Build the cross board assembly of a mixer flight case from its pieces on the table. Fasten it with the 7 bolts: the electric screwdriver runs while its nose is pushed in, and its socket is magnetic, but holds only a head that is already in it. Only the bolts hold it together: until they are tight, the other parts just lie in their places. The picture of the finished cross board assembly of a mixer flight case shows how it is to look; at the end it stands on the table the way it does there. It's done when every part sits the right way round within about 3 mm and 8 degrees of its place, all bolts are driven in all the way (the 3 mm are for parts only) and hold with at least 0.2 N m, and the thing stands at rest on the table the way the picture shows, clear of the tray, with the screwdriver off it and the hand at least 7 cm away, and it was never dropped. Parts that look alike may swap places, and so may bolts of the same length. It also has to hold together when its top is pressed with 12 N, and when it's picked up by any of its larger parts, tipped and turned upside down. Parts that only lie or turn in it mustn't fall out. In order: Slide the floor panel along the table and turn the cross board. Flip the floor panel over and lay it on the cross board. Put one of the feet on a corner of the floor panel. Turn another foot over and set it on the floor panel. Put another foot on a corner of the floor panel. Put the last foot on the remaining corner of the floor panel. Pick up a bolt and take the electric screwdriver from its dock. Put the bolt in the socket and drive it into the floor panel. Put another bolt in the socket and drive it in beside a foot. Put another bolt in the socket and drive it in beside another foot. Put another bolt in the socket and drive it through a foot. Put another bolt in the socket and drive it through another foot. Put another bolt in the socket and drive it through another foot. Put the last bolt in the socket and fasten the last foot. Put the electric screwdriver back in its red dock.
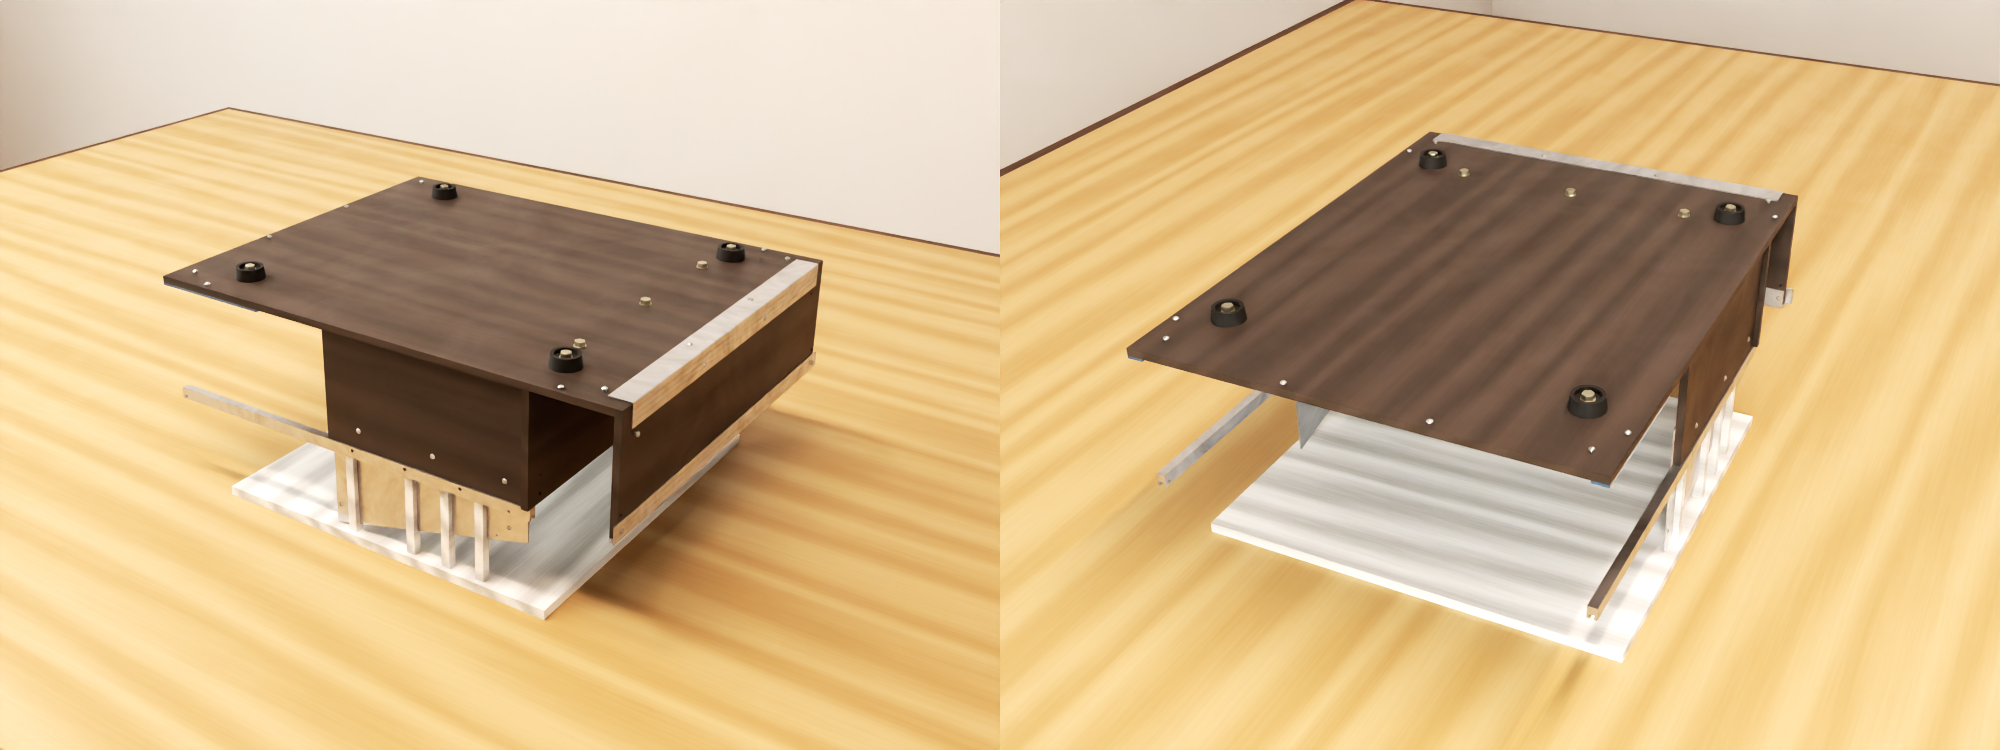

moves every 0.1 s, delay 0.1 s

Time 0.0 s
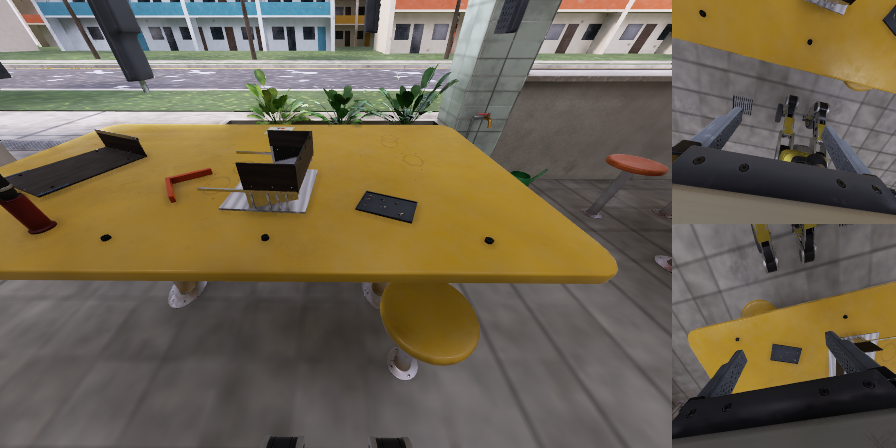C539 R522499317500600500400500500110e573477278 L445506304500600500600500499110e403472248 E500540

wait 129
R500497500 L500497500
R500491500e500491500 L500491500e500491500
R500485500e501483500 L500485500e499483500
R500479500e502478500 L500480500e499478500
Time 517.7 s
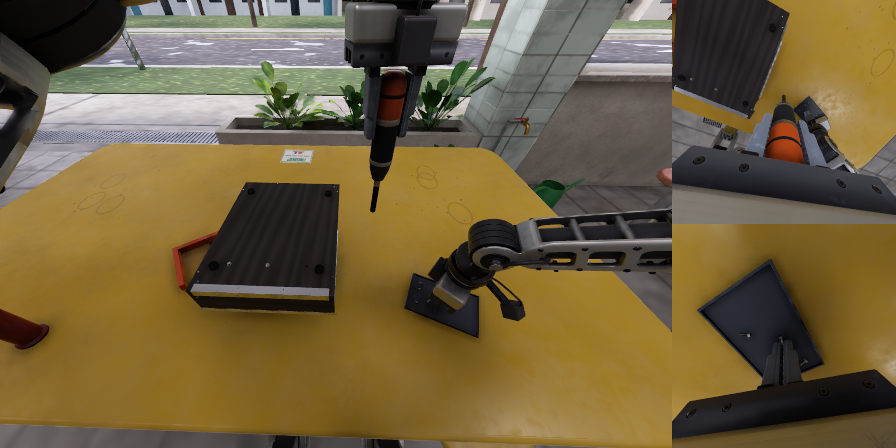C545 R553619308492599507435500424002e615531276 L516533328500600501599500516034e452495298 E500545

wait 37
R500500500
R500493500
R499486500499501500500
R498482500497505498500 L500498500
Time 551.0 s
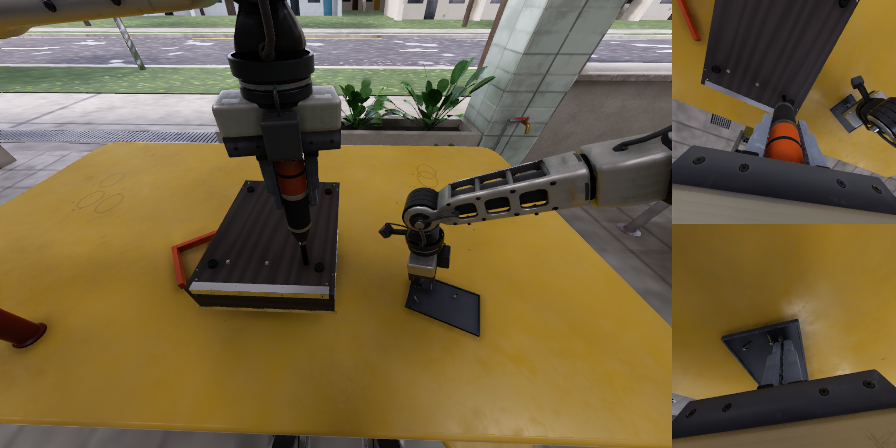C545 R552617317528595487542500591002e591525298 L486548308500600501599500517034e415500295 E500545

hold
hold
hold
hold
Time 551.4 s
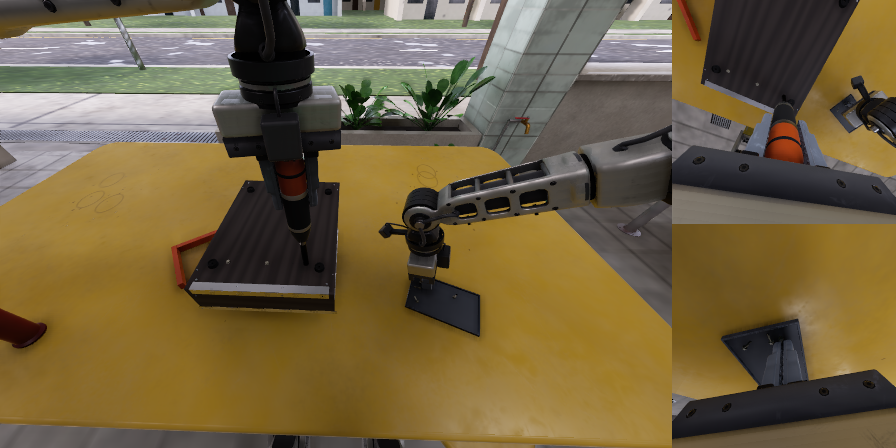C545 R552617317528595487542500591002e591525298 L486548308500600501599500517034e415500295 E500545

hold
R500499500
R500491500 L501503500
R498483502501499503500 L500503500
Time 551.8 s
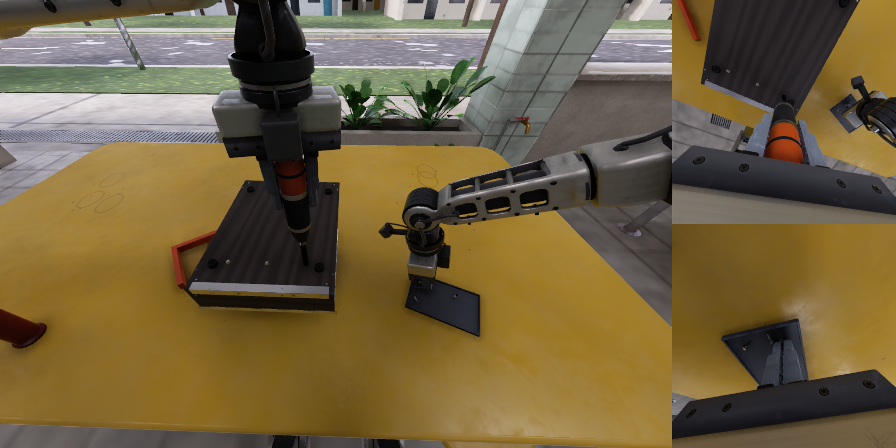C545 R552616317528595487542500591002e591525298 L486548308500600501599500517034e415500295 E500545

R495481503503498507500 L500503500
R492483504504497511500
R490486504505497515500 L500503500
R488486505505496517500
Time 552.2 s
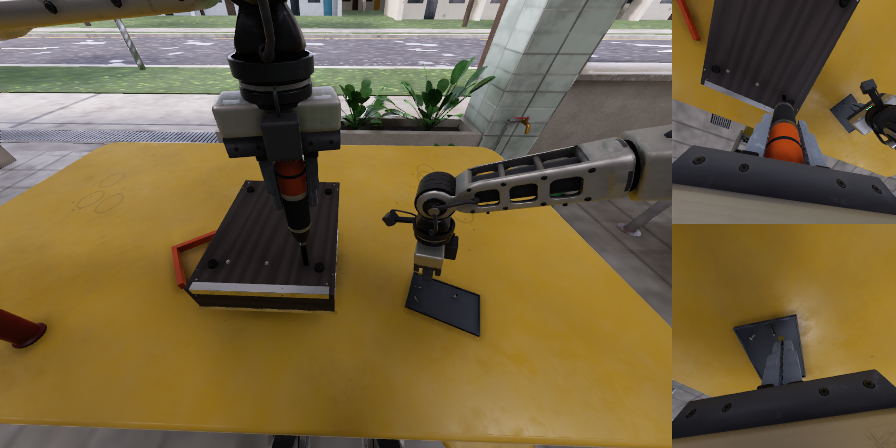C545 R549609318516598493539501592002e596522294 L486548308500600501599500517034e415501295 E500545

R488486505506496517500 L500504500
R487485505506496517500
R487484505506496518500
R487484505506496518500
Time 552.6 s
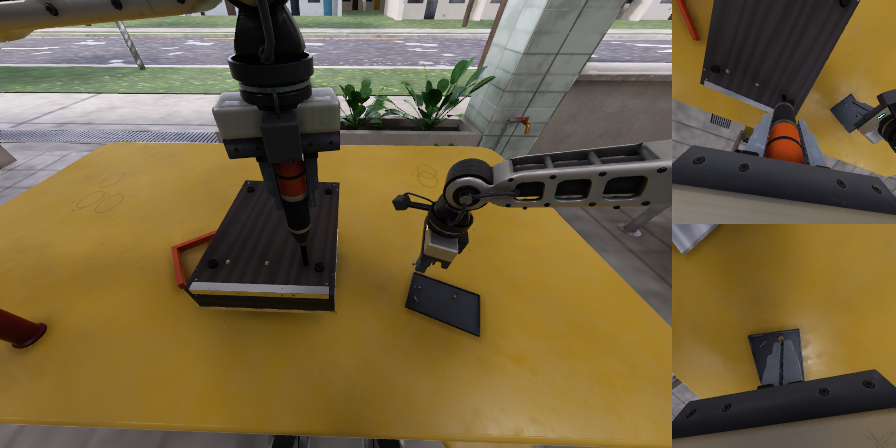C545 R545603320494600501534501594002e606522286 L486549309500600501599500517034e415501295 E500545

R487485504506496518500
R487485504506496517500
R487484504505496517500
R487483504505496518500 L500503499
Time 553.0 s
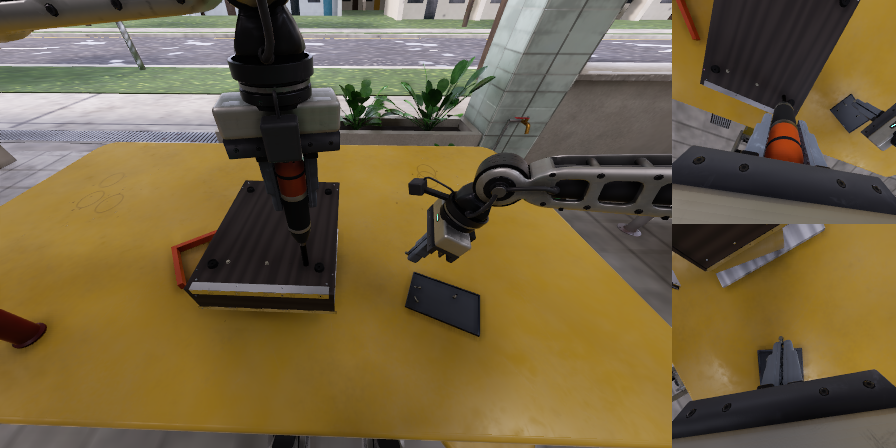C545 R538595322465593509527501596002e614524278 L486549309500600501599500517034e415501295 E500545

R487483504504496518500
R487483504504496518500 L501503499
R487484503503496518500e506507490
R486486503503496518500
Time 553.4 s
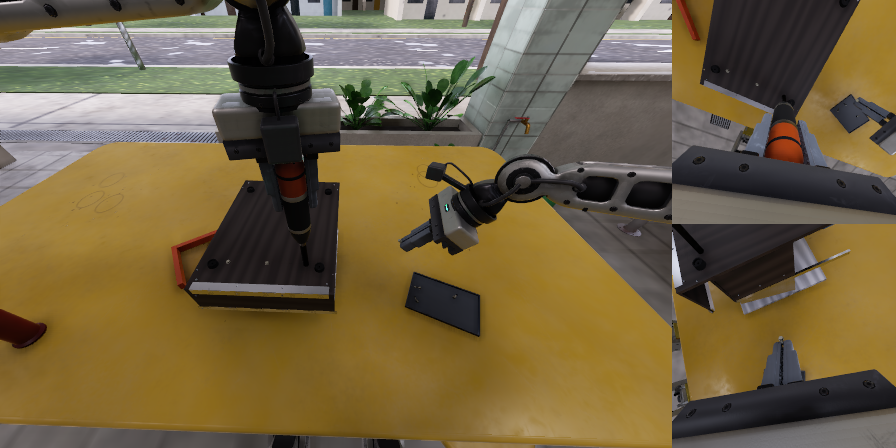C545 R533588324441580512520501598002e618528272 L486549308500600501599500517034e415501295 E500545

R484488504503496519500 L500503500
R483489504502496519500
R483490504502496518500
R482490505503495518500
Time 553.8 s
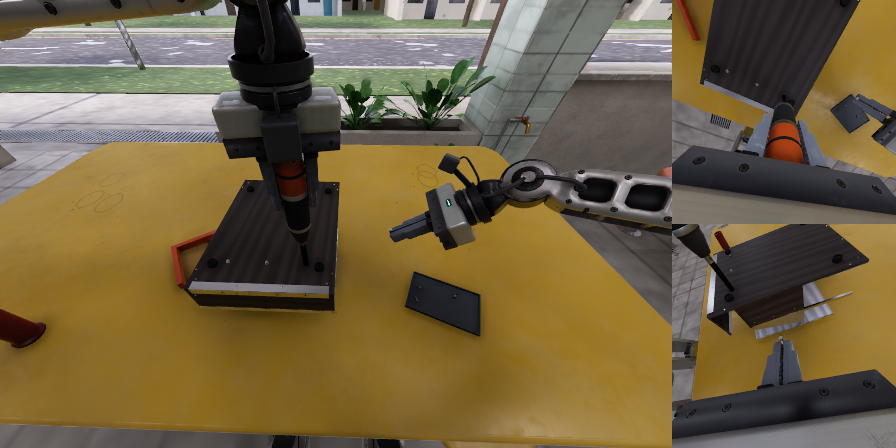C545 R526582325421560510514502599002e619532270 L486549308500600501599500517034e415501295 E500545

R482490505503495518500
R484490505503496517500
R486490504502497515500
R489492503502498512500
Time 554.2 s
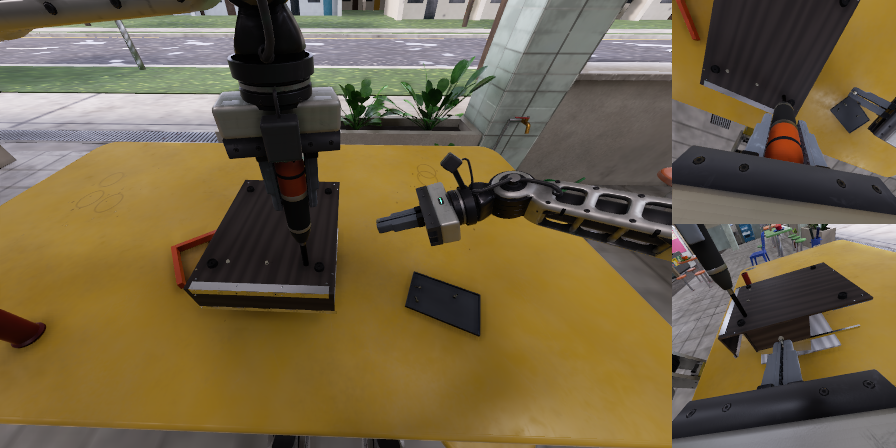C545 R519577327408538507508501600002e618541272 L486549308500600501599500517034e415501295 E500545

R492495502501498508500
R495497501501499505500
hold
R499499500500500501500
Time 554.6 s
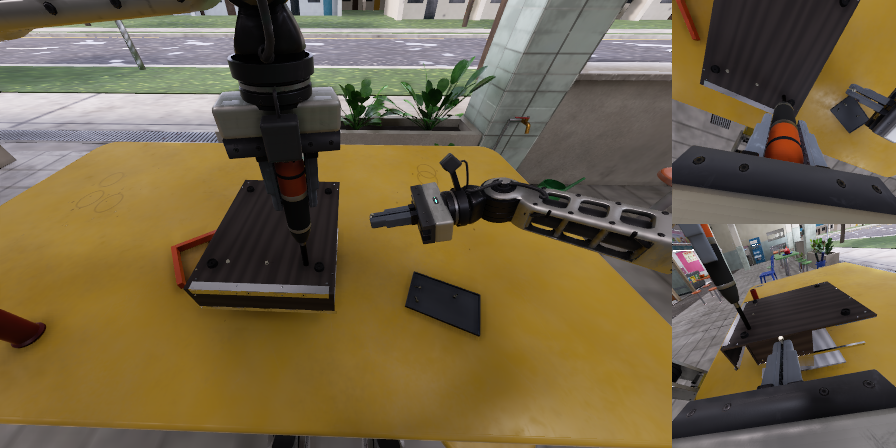C545 R516575328404528505505500600002e616546273 L486549308500600501599500517034e415501295 E500545

hold
hold
R501501500
hold
hold
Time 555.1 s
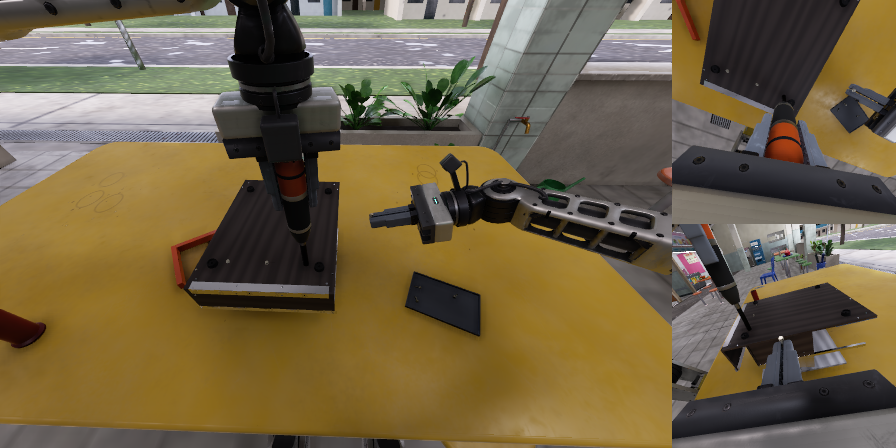C545 R516575328404527505505500600002e616546273 L486549308500600501599500517034e415501295 E500545

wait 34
L500499499
L500496499500499500500
L500495499500496500500
L501491499499494500500
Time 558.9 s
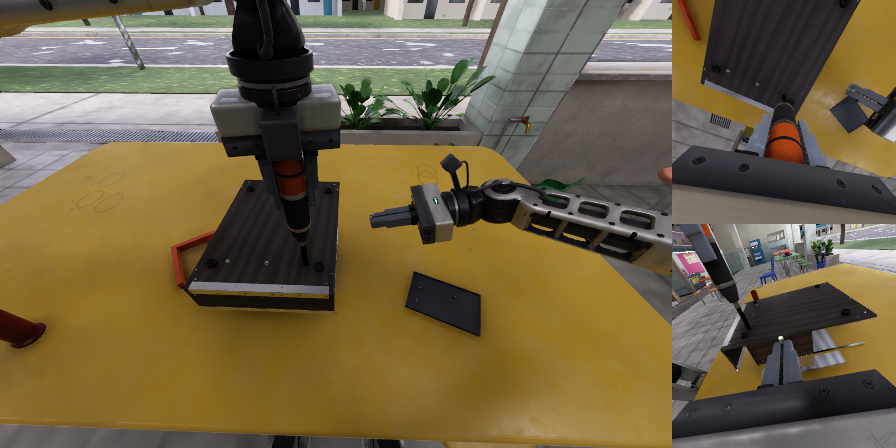C545 R516575328404527505505500600002e616546272 L486548308500600501598500518034e415500294 E500545

L501482499
L504475501500498500500
L513471508501500500500
R500500500 L523471515
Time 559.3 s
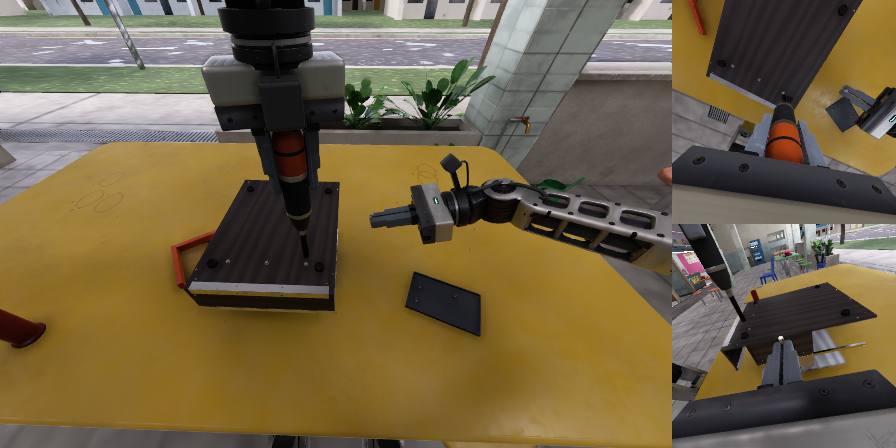C545 R516575328404527505505500600002e616546273 L487540309500600501597500523034e416497294 E500545

L531474520500502500500e536487505
L535479522500503500500
L538487523500503500500
L538495523501503499500
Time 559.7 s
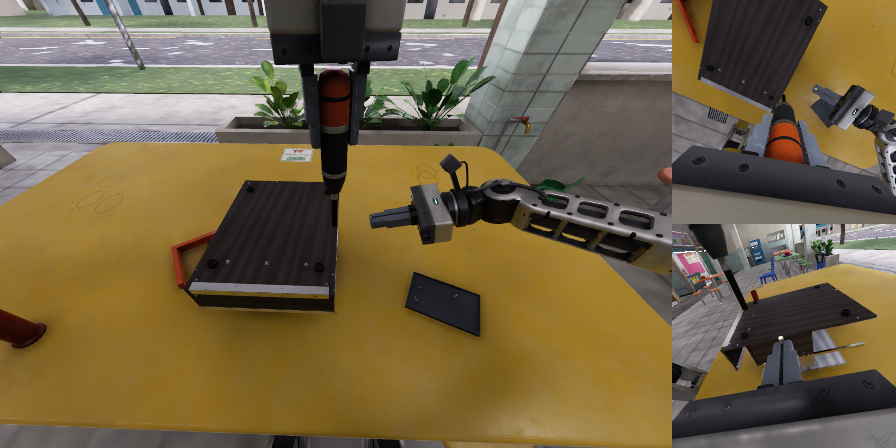C545 R516575328404527505505500600002e616546273 L501530317500600500598500520034e431493296 E500545

L533502522
L526504519501501500500
L519504514500501500500
L512503509
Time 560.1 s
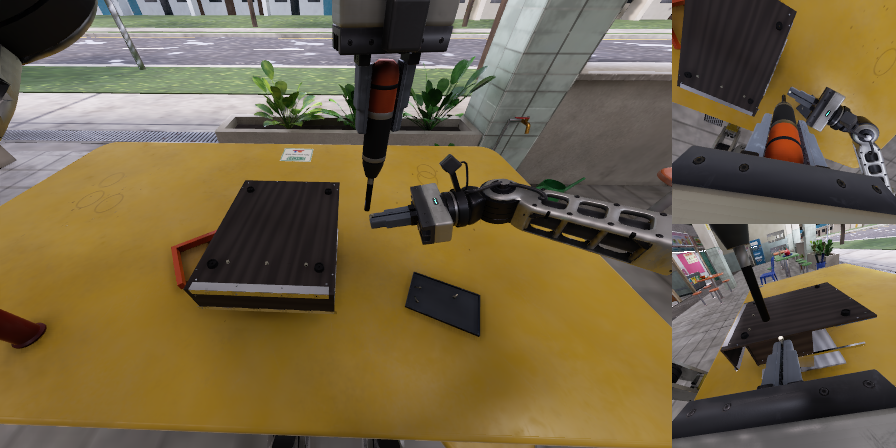C545 R515575328404527505505500600002e616546273 L514531326500600501599500517034e448494297 E500545

L505501504
hold
hold
hold
L500499500
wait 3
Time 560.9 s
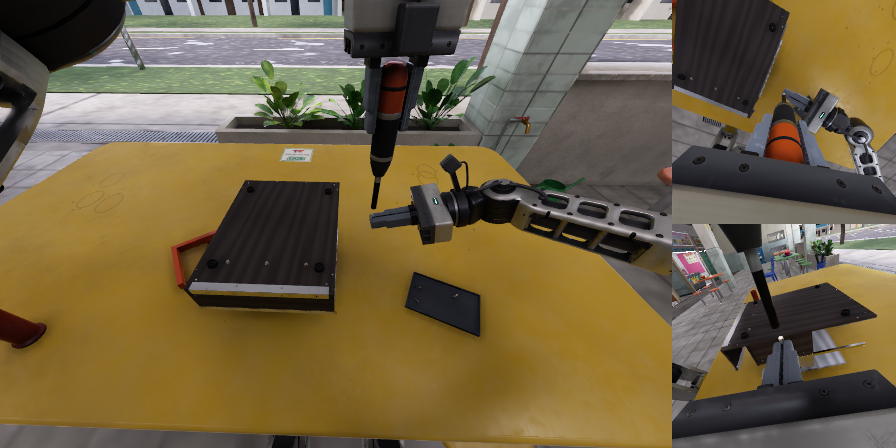C545 R516575328404527505505500600002e616546273 L516531328500600501599500517034e452495298 E500545

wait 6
R500497500
R501491499
R501489498
R501491498
R500494499
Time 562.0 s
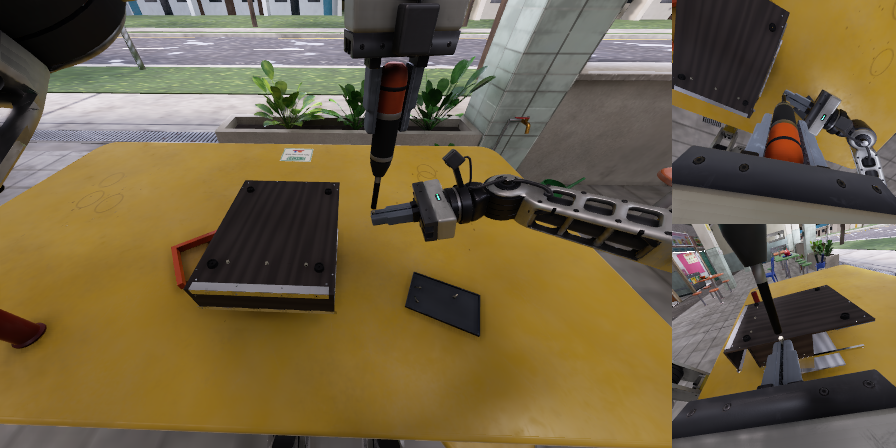C545 R516573328404527505505500600002e616545272 L516531328500600501599500517034e452495298 E500545

hold
R500499500
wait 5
R500499500
hold
R500498500
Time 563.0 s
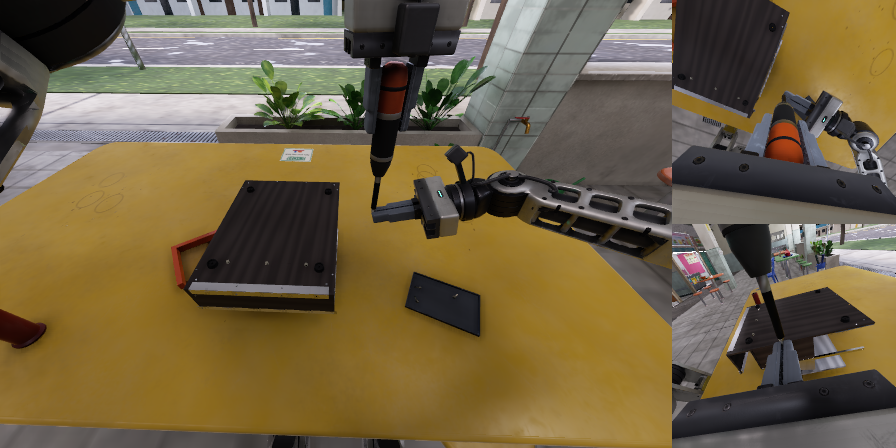C545 R516571327404527505505500600002e617544272 L516531328500600501599500517034e452495298 E500545

hold
hold
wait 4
R499500500
hold
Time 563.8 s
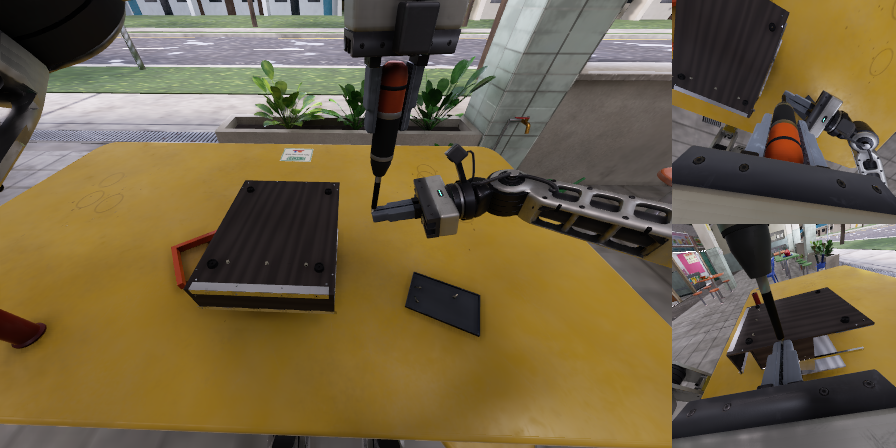C545 R516571327404527505505500600002e617544272 L516531328501600500599499517034e452495298 E500545

R499500499
R498500499
hold
R497500500
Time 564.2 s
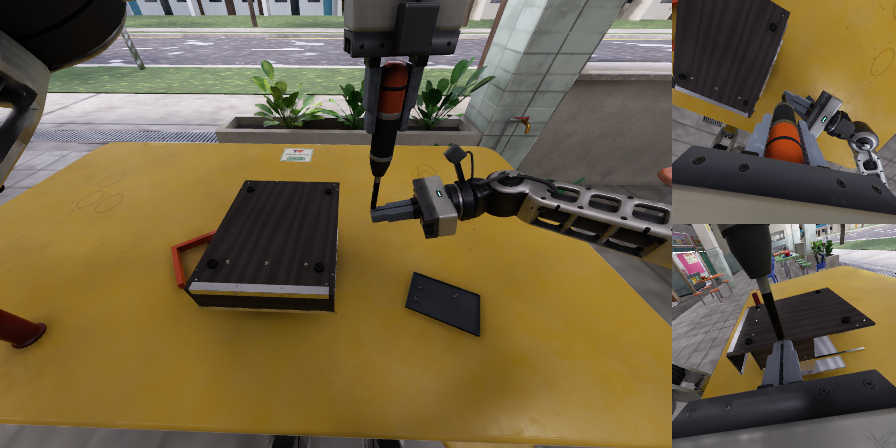C545 R515571327404527505505500600002e616544272 L516531328500600500599500517034e453495298 E500545

hold
hold
R500500500500500498500
R501500500500499495500
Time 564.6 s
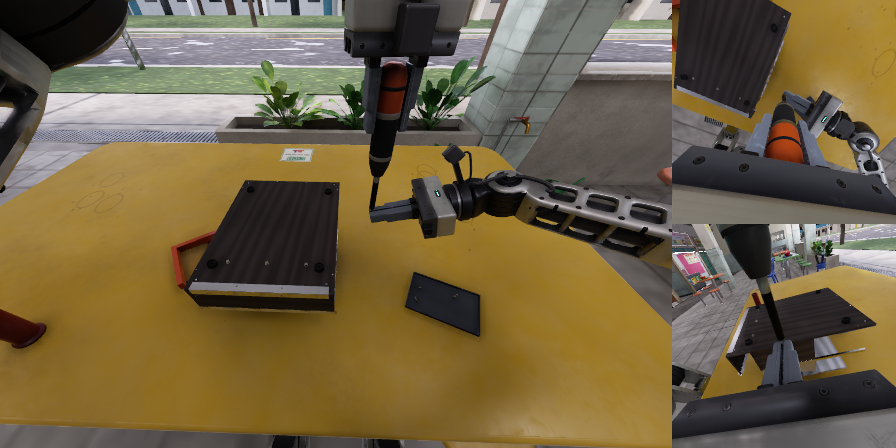C545 R515571327404527505505500600002e616544272 L516531328499600500599501517034e453495297 E500545

R503499500500500492500
R503499499499500492500
R502499499499500494500 L501499500500494499500
L500500500500482500500
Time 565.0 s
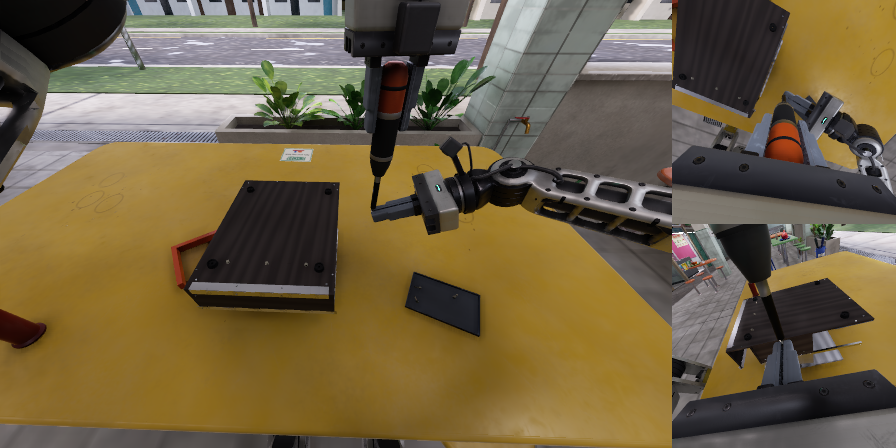C545 R516571327407538504505500600002e616540273 L516531328500600501598500518034e453495297 E500545

L500500500501470500500
R500499500 L500500500501462500500e499492496
L500499501501459499500
L500499501501458499500
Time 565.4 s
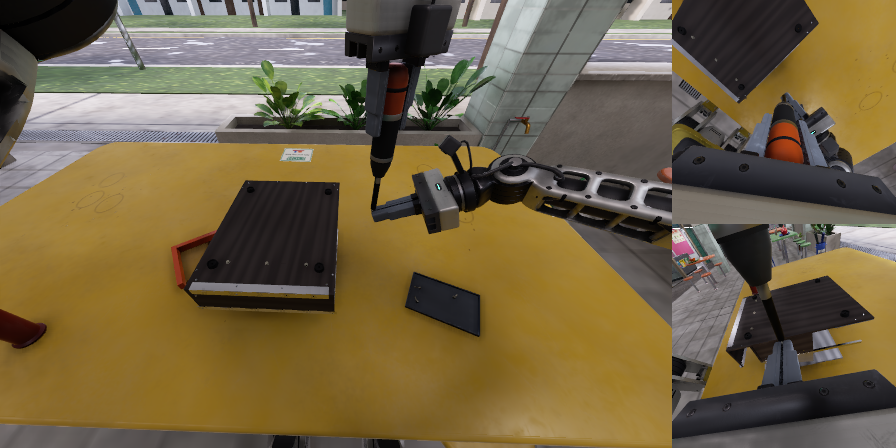C545 R516571327408539504505500600001e616539274 L516532328499600500580500560034e453493297 E500545

L500499501501458500500
L500499500501458500500
L500499500501469500500
R500499499500500499500 L499499501501492500500
